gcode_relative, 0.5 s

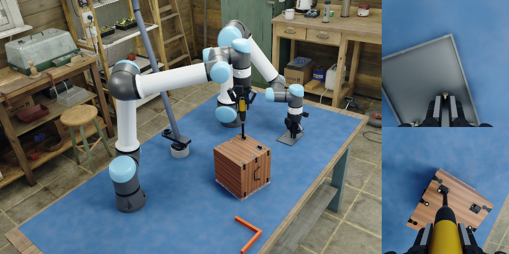R 386 53 392, 0 0 -100, 95 30 0, 29. L 447 453 28, 0 0 -100, 94 -35 0, 8. Camera 1166 -1089 1183, -59 60 -54, 75 65 -10

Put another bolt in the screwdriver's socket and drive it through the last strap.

T1 G91 G1 X0.0 Y0.0 Z0.0 A0.0 B0.0 C0.0 S19.6
T2 G91 G1 X0.0 Y0.0 Z0.0 A0.0 B0.0 C0.0 S0.0
